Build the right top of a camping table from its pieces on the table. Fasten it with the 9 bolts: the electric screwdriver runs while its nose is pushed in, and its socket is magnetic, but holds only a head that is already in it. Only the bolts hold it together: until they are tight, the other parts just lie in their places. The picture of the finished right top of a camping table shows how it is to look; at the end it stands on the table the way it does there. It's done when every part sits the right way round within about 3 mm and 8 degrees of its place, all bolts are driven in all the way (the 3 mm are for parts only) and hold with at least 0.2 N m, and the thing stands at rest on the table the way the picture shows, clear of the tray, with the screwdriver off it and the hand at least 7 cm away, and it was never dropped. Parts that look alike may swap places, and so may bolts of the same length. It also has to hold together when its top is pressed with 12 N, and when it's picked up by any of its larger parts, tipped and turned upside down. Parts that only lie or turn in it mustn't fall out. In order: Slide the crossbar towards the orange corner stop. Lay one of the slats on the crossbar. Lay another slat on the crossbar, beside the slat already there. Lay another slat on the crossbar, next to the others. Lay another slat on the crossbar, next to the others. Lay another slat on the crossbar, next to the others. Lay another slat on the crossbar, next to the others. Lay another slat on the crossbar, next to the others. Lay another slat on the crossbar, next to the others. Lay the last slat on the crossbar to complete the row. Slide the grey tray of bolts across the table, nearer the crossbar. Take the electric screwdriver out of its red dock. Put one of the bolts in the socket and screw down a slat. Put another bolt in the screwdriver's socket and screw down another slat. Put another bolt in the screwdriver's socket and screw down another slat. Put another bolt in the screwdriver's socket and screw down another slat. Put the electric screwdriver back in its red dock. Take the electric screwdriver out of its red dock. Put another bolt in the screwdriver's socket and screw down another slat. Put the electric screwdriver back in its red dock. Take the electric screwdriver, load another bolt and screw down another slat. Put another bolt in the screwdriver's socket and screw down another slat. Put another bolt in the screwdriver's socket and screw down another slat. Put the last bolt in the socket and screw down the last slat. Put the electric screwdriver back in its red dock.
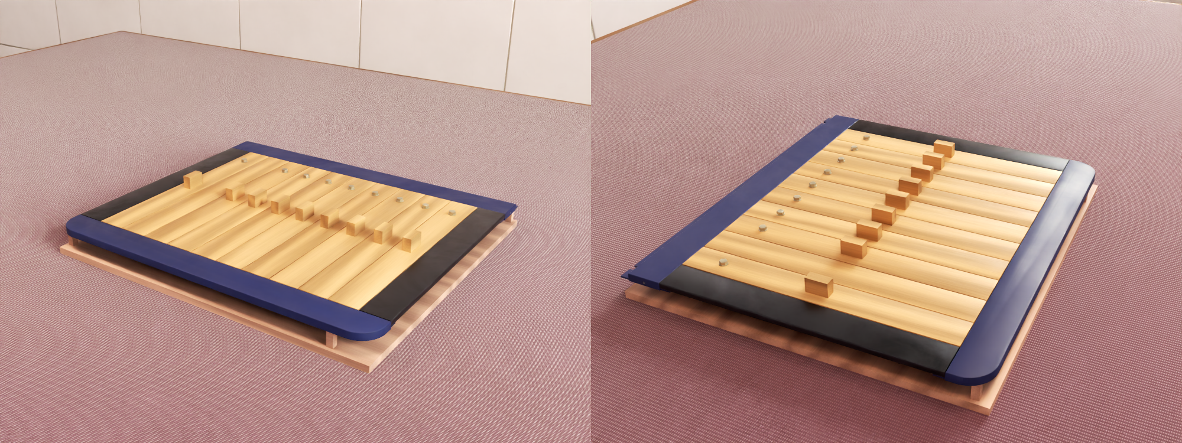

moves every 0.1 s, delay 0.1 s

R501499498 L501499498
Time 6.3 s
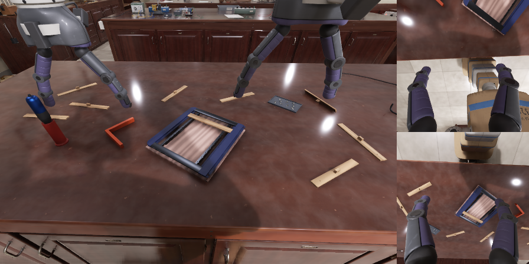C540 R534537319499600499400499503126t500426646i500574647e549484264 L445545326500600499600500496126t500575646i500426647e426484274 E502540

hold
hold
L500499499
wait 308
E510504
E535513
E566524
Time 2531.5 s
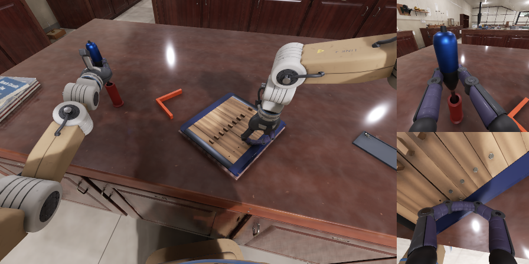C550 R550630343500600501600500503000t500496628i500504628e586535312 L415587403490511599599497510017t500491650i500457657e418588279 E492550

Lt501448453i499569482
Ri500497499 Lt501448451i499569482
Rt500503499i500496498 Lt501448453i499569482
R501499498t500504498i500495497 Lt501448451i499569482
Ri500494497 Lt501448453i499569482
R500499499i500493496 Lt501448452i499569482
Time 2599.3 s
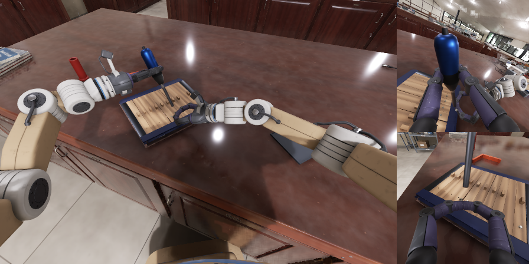C550 R480619370418540542545499589000t500496630i500504630e576582303 L467579376580504560555456429015t500492650i500460657e413584281 E492550

Lt502448455i498567481
Lt502448453i498567481
Lt502448455i498567481
Lt502448453i498567481
Lt502448455i498567481
Lt502448453i498567481
Lt502448455i498567481
Lt502448453i498567481
Lt502448455i498567481
Lt502448453i498567481
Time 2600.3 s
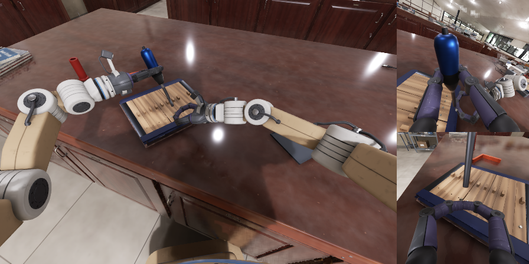C550 R480619370418540542545499589000t500496630i500504630e576582303 L467579376580504560555456429015t500492650i500460657e413584281 E492550

Lt502448455i498567481
Lt502448453i498567481
Lt502448455i498567481
Lt502448453i498567481
Lt502448455i498567481
Lt502448453i498567481
Lt502448455i498567481
Lt502448453i498567481
Lt502448455i498567481
Lt502448453i498567481
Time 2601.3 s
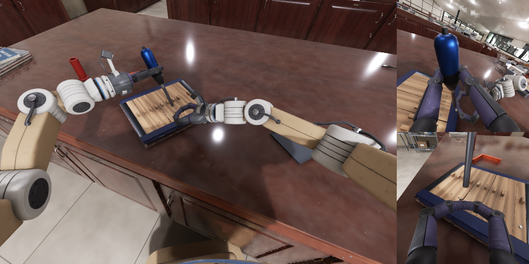C550 R480619370418540542545499589000t500496630i500504630e576582303 L467579376580504560555456429015t500492650i500460657e413584281 E492550

Lt502448455i498567481
Lt502448453i498567481
Lt502448455i498567481
R500499499 L500499498t502448453i498567481
R500501498 L500501498t502448455i498567481
R499503498 L499504497499500500500t502448453i498567481
R499505498 L499506497t502448455i498567481
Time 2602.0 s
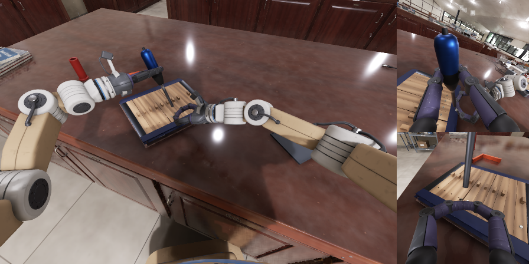C550 R479620370418540542545499589000t500496630i500504630e576582302 L467580376580504560555456429015t500492650i500460657e413585281 E492550

R499506498 L498508497499501500500t502448453i498567481
R499508498 L499509497499501500500t502448455i498567481
R498509498 L499510497t502448453i498567481
R498509497 L499512497499500500500t502448455i498567481
R499509497500499500500 L499511498t502448453i498567481
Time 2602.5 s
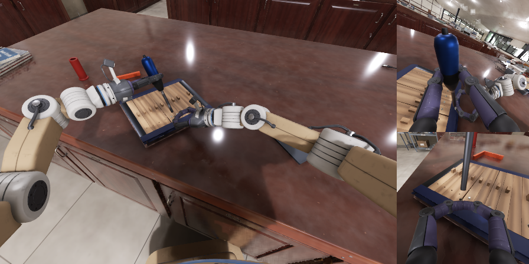C550 R478625370418540542545499589000t500496630i500504630e573584301 L466586375581505559554454429015t500492650i500460657e413585280 E492550

R499509498 L500509498t502448455i498567481
R499507498 L501506498t502448453i498567481
R500505498 L501504498t502448455i498567481
R500502498 L501502498t502448453i498567481
L501500498t502448455i498567481
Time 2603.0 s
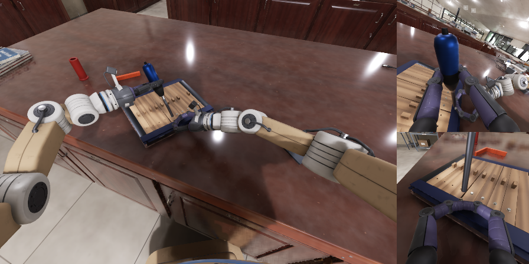C550 R478629369418540541544499590000t500496630i500504630e571585301 L466591375581505559554454430015t500492650i500460657e413586280 E492550

R501499499 Lt502448453i498567481
Lt502448455i498567481
Lt502448453i498567481
Lt502449455i498567481
Lt502448453i498567481
Lt502449455i498567481
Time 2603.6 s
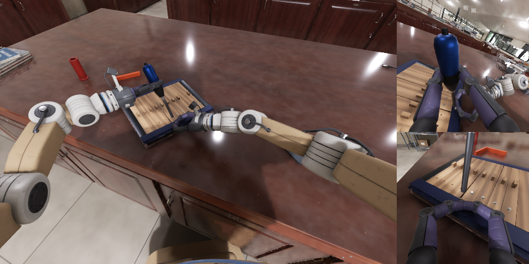C550 R478630369418540541544499590000t500496630i500504630e571585301 L466591375581505559554454430015t500491650i500460657e413586280 E492550

Lt502448454i498567481
Lt502449455i498567481
Lt502448454i498567481
Lt502449455i498567481
Lt502448454i498567481
Lt502449455i498567481
Lt502448454i498567481
Lt502449456i498567481
Lt502448454i498567481
Lt502449456i498567481
Lt502448454i498567481
Lt502449456i498567481
Lt502448455i498567481
Lt502449456i498567481
Lt502448455i498567481
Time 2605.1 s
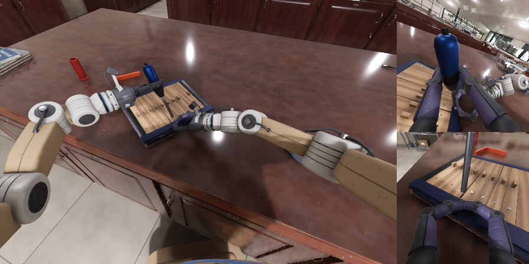C550 R478630369418540541544499590000t500496630i500504630e571585301 L466591375581505559554454430015t500492650i500460657e413586280 E492550

Lt502449456i498567481
Lt502448454i498567481
Lt502449456i498567481
Lt502448454i498567481
Lt502449456i498567481
Lt502448455i498567481
Lt502449456i498567481
Lt502448455i498567481
Lt502449456i498567481
Lt502448455i498567481
Lt502449456i498567481
Lt502448455i498567481
Lt502449456i498567481
Lt502448455i498567481
Lt502449456i498567481
Lt502448455i498567481
Lt502449456i498567481
Lt502448454i498567481
Lt502449456i498567481
Lt502448455i498567481
Lt502449456i498567481
Lt502448455i498567481
Lt502449456i498567481
Lt502448455i498567481
Lt502449456i498567481
Lt502448455i498567481
Lt502449456i498567481
Lt502448455i498567481
Lt502449456i498567481
Lt502448455i498567481
Lt502449456i498567481
Lt502448455i498567481
Lt502449456i498567481
Lt502448455i498567481
Lt502449456i498567481
Lt502448455i498567481
Lt502449456i498567481
Lt502448455i498567481
Lt502449456i498567481
Lt502448455i498567481
Lt502449456i498567481
Lt502448455i498567481
Lt502449456i498567481
Lt502448455i498567481
Lt502449456i498567481
Lt502448455i498567481
Lt502449456i498567481
Lt502448455i498567481
Lt502449456i498567481
Lt502448455i498567481
Lt502449456i498567481
Lt502448455i498567481
Lt502449456i498567481
Lt502448455i498567481
Lt502449456i498567481
Lt502448455i498567481
Lt502449456i498567481
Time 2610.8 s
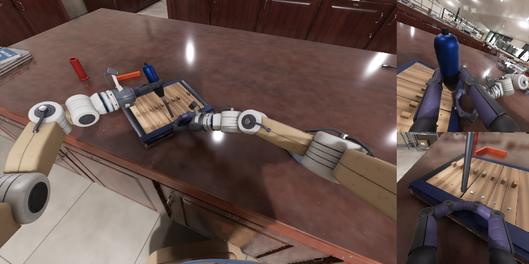C550 R478630369418540541544499590000t500496630i500504630e571585301 L466591375581505559554454430015t500492650i500460657e413586280 E492550

Lt502448455i498567481
Lt502449456i498567481
Lt502448455i498567481
Lt502449456i498567481
Lt502448455i498567481
Lt502449456i498567481
Lt502448455i498567481
Lt502449456i498567481
Lt502448455i498567481
Lt502449456i498567481
Lt502448455i498567481
Lt502449456i498567481
Lt502448455i498567481
Lt502449456i498567481
Lt502448455i498567481
Lt502449456i498567481
Lt502448455i498567481
Lt502449456i498567481
Lt502448455i498567481
Lt502449456i498567481
Lt502448455i498567481
Lt502449456i498567481
Lt502448455i498567481
Lt502449456i498567481
Lt502448455i498567481
Lt502449456i498567481
Lt502448455i498567481
Lt502449456i498567481
Lt502448455i498567481
Lt502449456i498567481
Lt502448455i498567481
Lt502449456i498567481
Lt502448455i498567481
Lt502449456i498567481
Lt502448455i498567481
Lt502449456i498567481
Lt502448455i498567481
Lt502449456i498567481
Lt502448455i498567481
Lt502449456i498567481
Lt502448455i498567481
Lt502449456i498567481
Lt502448455i498567481
L501498498500500501500t502449456i498567481
L501498497500499501500t502448455i498567481
L502497497500496502500t502449456i498567481
L503497496500494503500t502448455i498567481
L504498495500493503500t502449456i498567481
L504498494501493503500t502448455i498567481
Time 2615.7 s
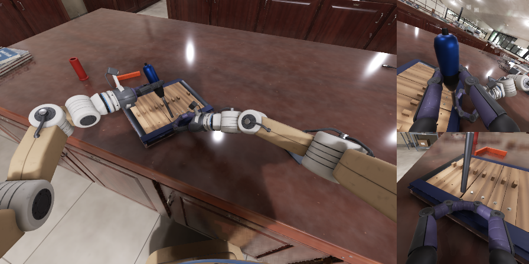C550 R478630369418540541544499590000t500496630i500504630e571585301 L467591375577508564560456433015t500492650i500460657e415592275 E492550

L504498495501492503500t502449456i498567481
L504497495501492503500t502448455i498567481
L504498495500493503500t502449456i498567481
L505498495500494502500t502448455i498567481
L504499495500495502500t502449456i498567481
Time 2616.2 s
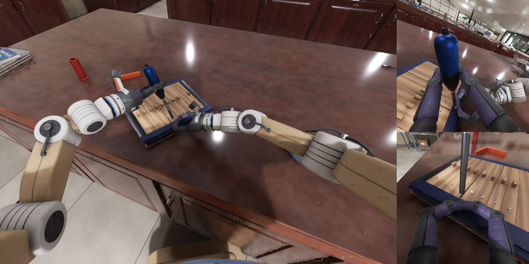C550 R478630369418540541544499590000t500496630i500504630e571585301 L468591373568511572570459441015t500492650i500460657e419598270 E492550

L502499496t502448455i498567481
Lt502449456i498567481
Lt502448455i498567481
Lt502449456i498567481
Lt502448455i498567481
L500498498t502449456i498567481
Lt502448455i498567481
Lt502449456i498567481
Lt502448455i498567481
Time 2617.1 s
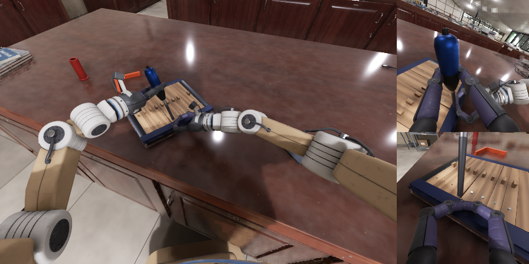C550 R478630369418540541544499590000t500496630i500504630e571585301 L469592372565512575573460444015t500492650i500460657e421600267 E492550

Lt502449456i498567481
Lt502448455i498567481
Lt502449456i498567481
Lt502448455i498567481
Lt502449456i498567481
Lt502448455i498567481
Lt502449456i498567481
Lt502448455i498567481
Lt502449456i498567481
Lt502448455i498567481
Lt502449456i498567481
Lt502448455i498567481
Lt502449456i498567481
Lt502448455i498567481
Lt502449456i498567481
Lt502448455i498567481
Lt502449456i498567481
Lt502448455i498567481
Lt502449456i498567481
Lt502448455i498567481
Lt502449456i498567481
Lt502448455i498567481
Lt502449456i498567481
Lt502448455i498567481
Lt502449456i498567481
Lt502448455i498567481
Lt502449456i498567481
Lt502448455i498567481
Lt502449456i498567481
Lt502448455i498567481
Lt502449456i498567481
Lt502448455i498567481
Lt502449456i498567481
Lt502449455i498567481
Lt502449456i498567481
Lt502449455i498567481
Lt502449457i498567481
Lt502449455i498567481
Lt502449457i498567481
Lt502448455i498567481
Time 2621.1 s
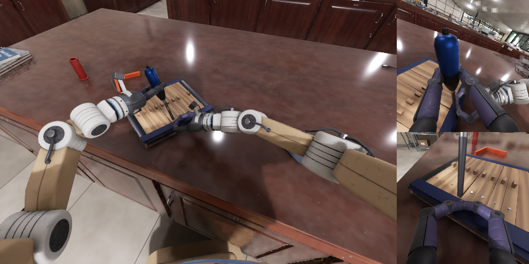C550 R478630369418540541544499590000t500496630i500504630e571585301 L469592372565512575573460444015t500492650i500460657e421600267 E492550

Lt502449457i498567481
Lt502448455i498567481
Lt502449457i498567481
Lt502448455i498567481
Lt502449456i498567481
Lt502448455i498567481
Lt502449456i498567481
Lt502448455i498567481
Lt502449456i498567481
L501499499t502448455i498567481
L501500499t502449456i498567481
L502501499t502448455i498567481
Lt502449456i498567481
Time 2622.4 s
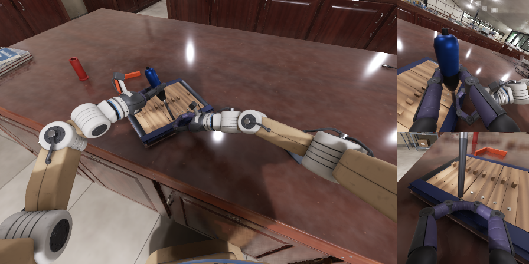C550 R478630369418540541544499590000t500496630i500504630e571585301 L469592372565512575573460444015t500492650i500460657e421600267 E492550

L501499499t502448455i498567481
Lt502449456i498567481
Lt502448455i498567481
Lt502449456i498567481
Lt502448455i498567481
